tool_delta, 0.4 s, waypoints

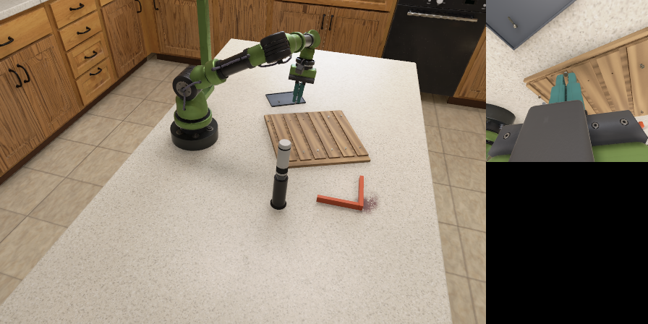R 212 700 1175, -14 97 -21, 98 10 -19, 6. Camera 772, 1 66 75, 100 -1 0

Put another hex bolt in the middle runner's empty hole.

R467548508494542527494
